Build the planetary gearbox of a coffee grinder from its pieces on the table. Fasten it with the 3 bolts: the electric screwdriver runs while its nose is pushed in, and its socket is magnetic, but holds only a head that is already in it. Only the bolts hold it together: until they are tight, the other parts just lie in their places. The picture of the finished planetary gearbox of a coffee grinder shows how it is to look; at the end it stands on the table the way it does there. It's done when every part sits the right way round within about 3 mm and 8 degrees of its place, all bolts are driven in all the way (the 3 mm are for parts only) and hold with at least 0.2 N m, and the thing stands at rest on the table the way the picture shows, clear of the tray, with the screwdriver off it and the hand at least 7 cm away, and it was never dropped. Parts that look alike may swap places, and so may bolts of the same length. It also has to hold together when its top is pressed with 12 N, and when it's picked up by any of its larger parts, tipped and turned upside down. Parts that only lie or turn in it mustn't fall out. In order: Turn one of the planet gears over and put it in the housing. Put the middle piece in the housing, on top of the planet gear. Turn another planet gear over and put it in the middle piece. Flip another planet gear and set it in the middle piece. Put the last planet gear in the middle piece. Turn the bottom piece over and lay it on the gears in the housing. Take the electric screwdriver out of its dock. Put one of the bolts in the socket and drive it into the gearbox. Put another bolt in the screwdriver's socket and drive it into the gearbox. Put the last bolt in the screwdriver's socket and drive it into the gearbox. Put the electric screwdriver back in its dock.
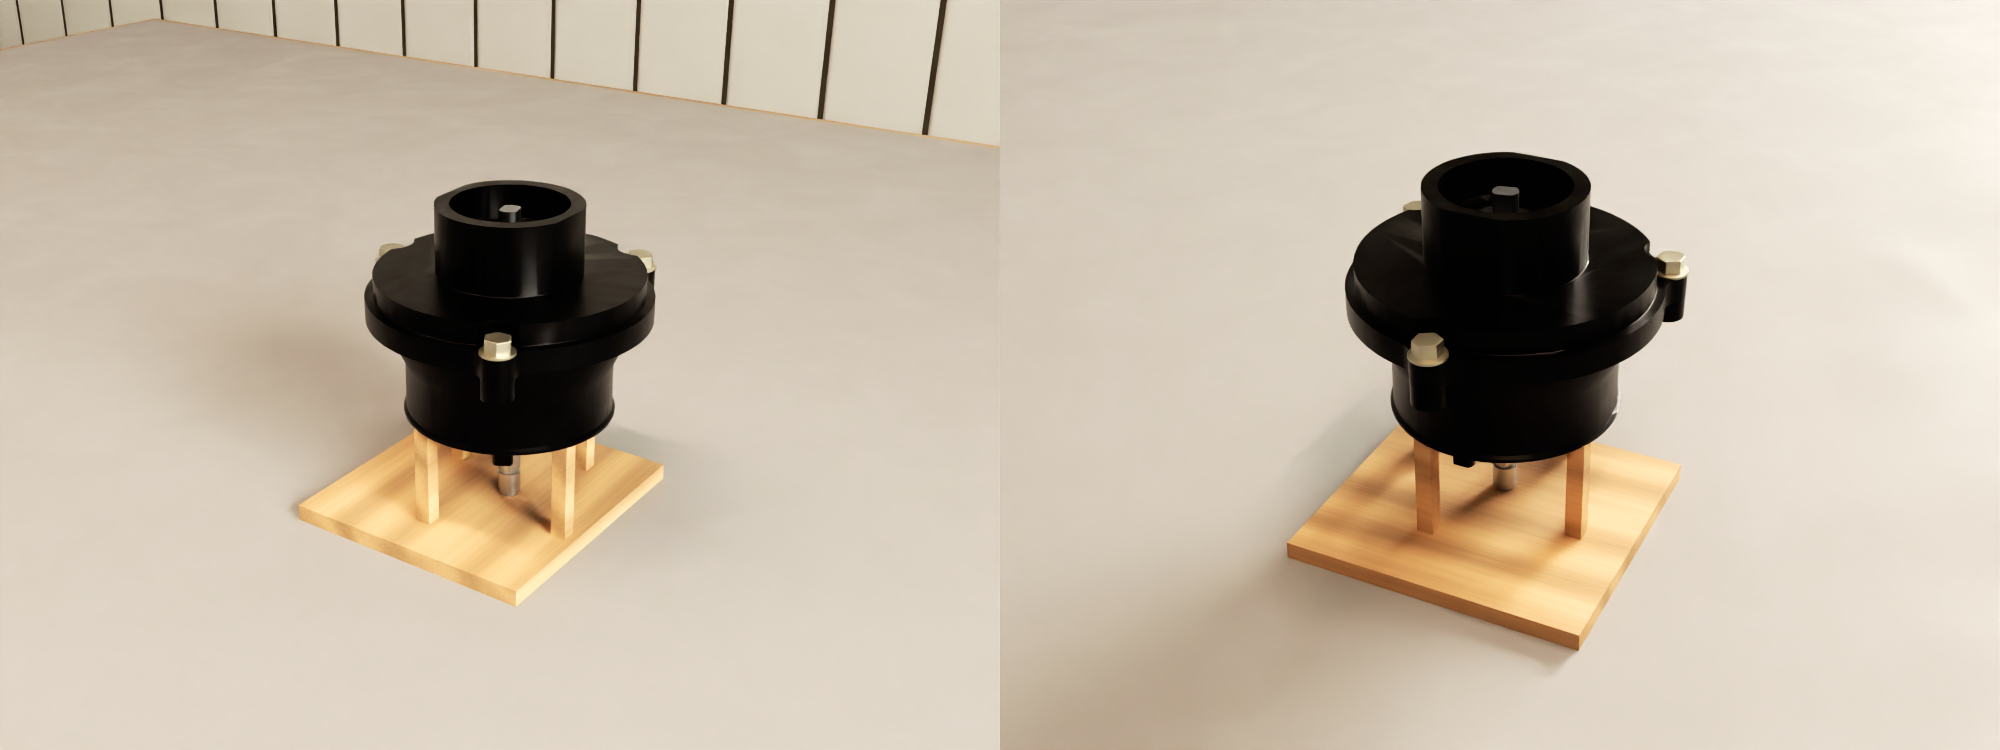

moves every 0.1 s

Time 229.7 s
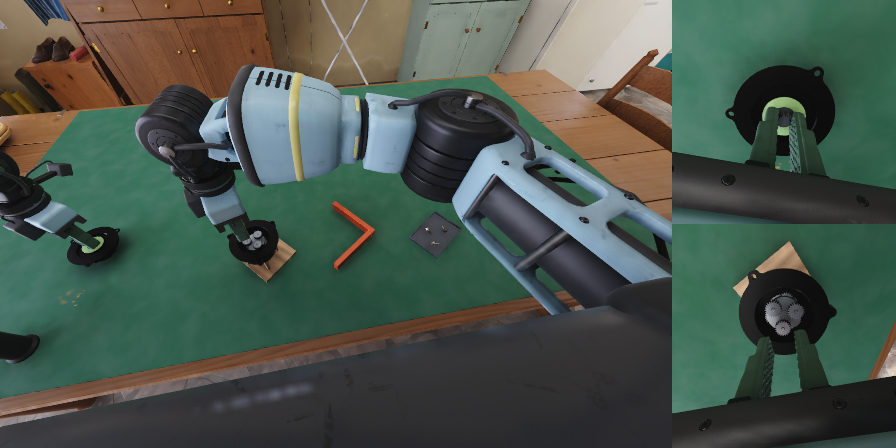C555 R455594310499600499551500414022e532540305 L364613314499600500595501468013e366535240 E490555

R507498502500493503500 L500491500
R513497503500488507500 L501483500
R518497503500483510500 L503476500501500499500
R523496504501478513500 L508470500501499497500
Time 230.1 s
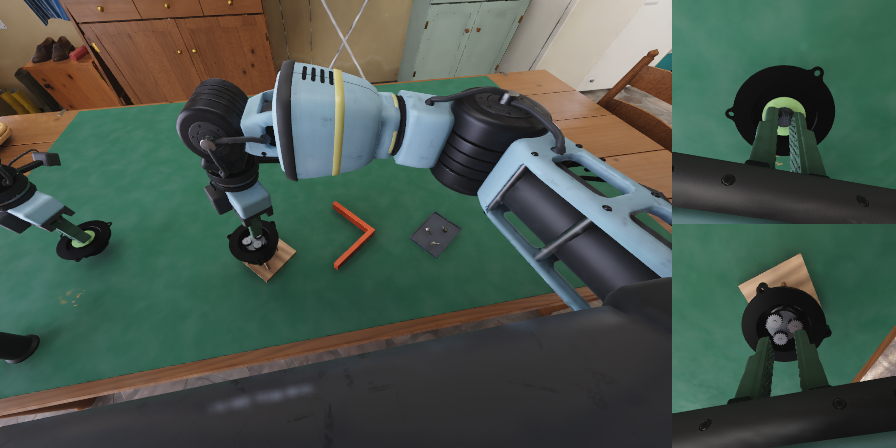C555 R461592312487599498568507427022e542541309 L365605314500600501595500468013e366533238 E490555

R527495505502475515500 L514467501501498494500
R528494506503474515500 L524467502501498491500
R527494505504474515500 L532470501501497489500e500490497
R528494504505474516500 L539474501501496488500
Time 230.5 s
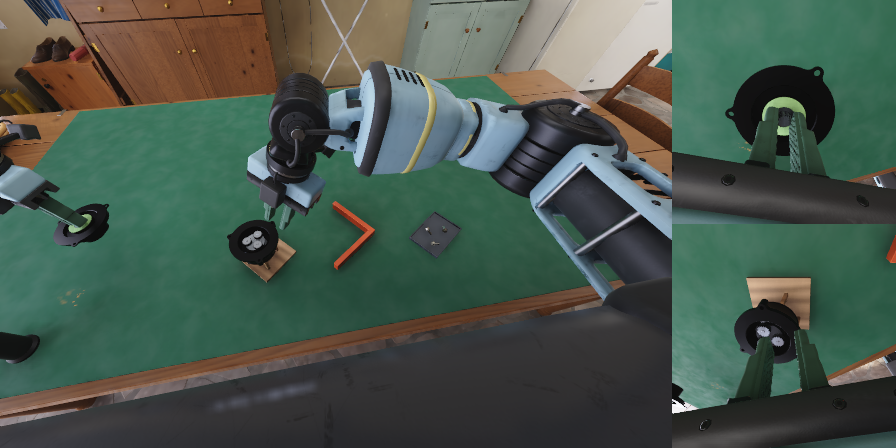C555 R473590314465594494586529459022e565546312 L376592315514599503595487472013e365529236 E490555

R529494504507475516540 L543477501501495487500
R529494505509476517540 L546480502501495486500
R528493505510476517540 L548482503501496485500
R529493505511477517528 L548484503501496485500e501498502
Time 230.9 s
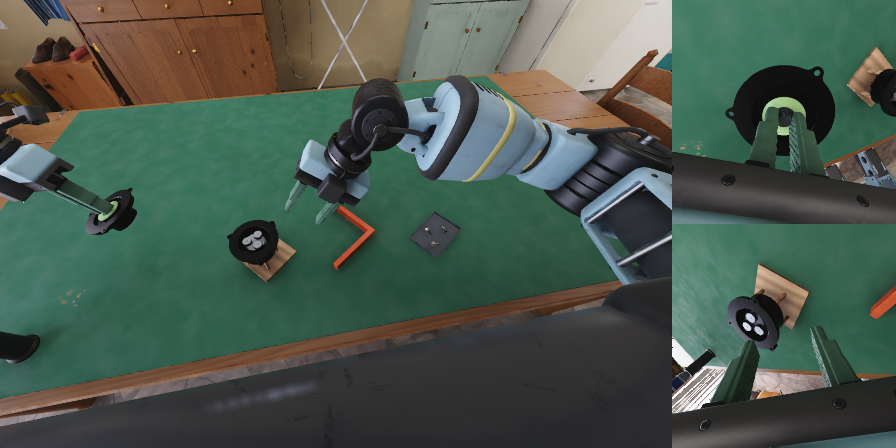C555 R486587317445583490583555497059e588553308 L397583316534594507592468478013e365528236 E490555

R528492506513478517500 L548486503501496486500
R528492506514479517500 L549488503501496486500
R527493505515480518500 L549490502500496486500
R527492505517481518500 L549490502500496485500
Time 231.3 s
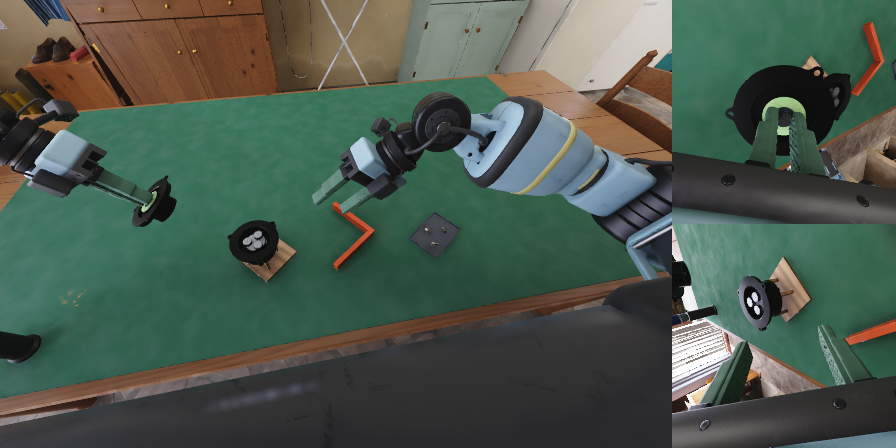C555 R498584320428568487561572534066e606559299 L418579317552584511585450483013e366529238 E490555

R528492505518482518500 L549491502500496485500e503502507
R528491504518483518500 L550492502500496486500
R529491505519484518500 L550492503500497486500
R529491505521486519500 L550493503499497485500
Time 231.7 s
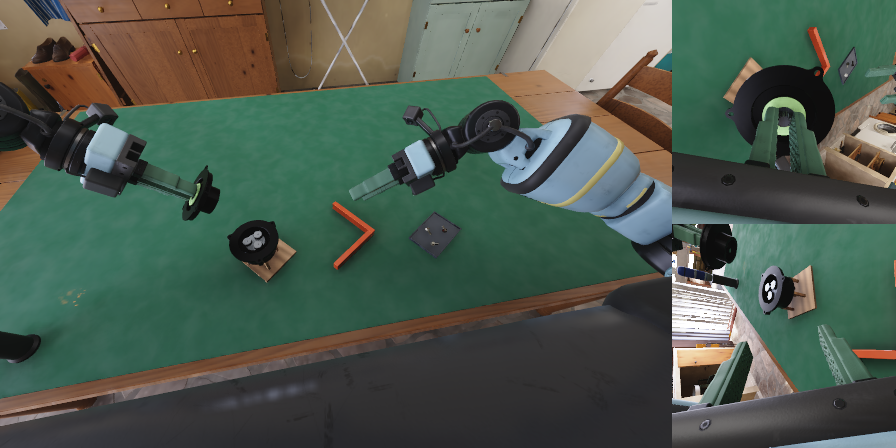C555 R511579322414549484528570566066e618564288 L440575319569571514573432487013e367530242 E490555

R528492505521487519500 L550493503499497485500
R529492506522488519500 L549493503499497485500e508507514
R530491506523490519500e512513479 L549493503499497485500
R530492505523492519500 L549495503499497485500e510511517
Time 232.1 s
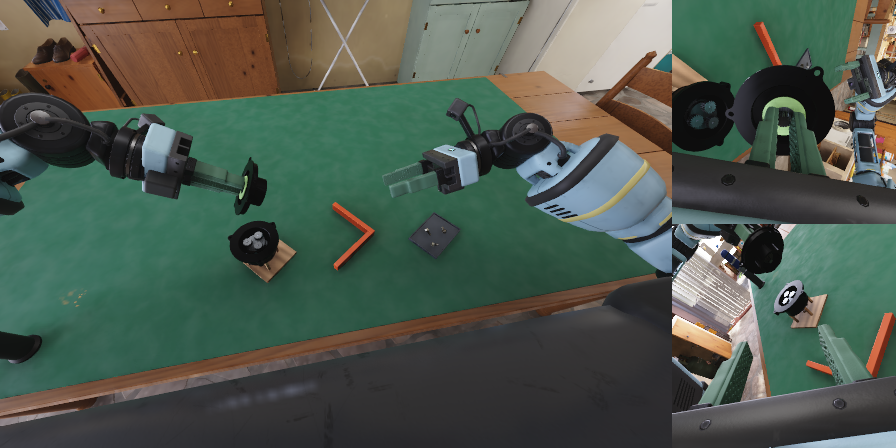C555 R524575325406528483498548588066e626568277 L462573320582555516557418492013e371534248 E490555

R529494504523493519500 L549497502499497485500
R530491506523494519500 L549493503499497485500
R528493505522495518500 L548496502498498485500
R523494505518497515500 L547497502499498485500
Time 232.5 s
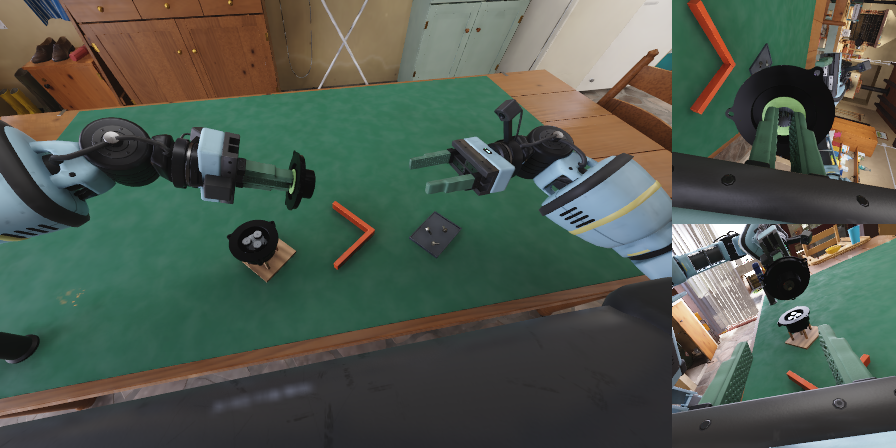C555 R537571328402506482482513598066e627575270 L483570322592536518537407495013e377541257 E490555

R517496504514499511500 L547498501499498485500
R510497502509499507500 L548498501498499485500
R505498501504499504500 L548499502498499486500
L546500503499499486500
